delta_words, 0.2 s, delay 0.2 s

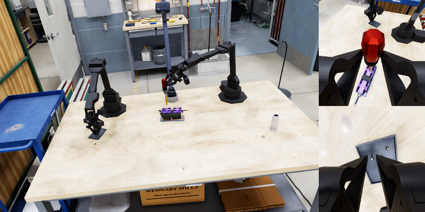R -506 975 1307, -1 100 0, -86 -1 51, 16. L -26 734 1465, -78 57 -25, -29 1 96, 30. Camera 1003, -5 52 85, 100 9 0

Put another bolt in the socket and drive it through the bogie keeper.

R left 2 down 1 near 4 tipnear 1 close 3 L close 10
